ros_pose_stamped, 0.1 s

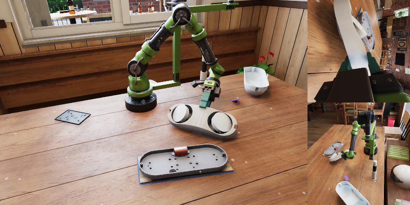R 277 216 79, 61 -61 -50, 36 -35 86, 50. Camera 967 -203 556, -84 24 -49, 30 95 -5
pose: {position: {x: 0.2771, y: 0.2160, z: 0.0795}, orientation: {x: 0.801, y: 0.332, z: 0.190, w: 0.461}}
gripper: {position: 0.0500}

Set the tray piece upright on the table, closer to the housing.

pose: {position: {x: 0.2692, y: 0.2233, z: 0.0688}, orientation: {x: 0.762, y: 0.315, z: 0.217, w: 0.522}}
gripper: {position: 0.0382}
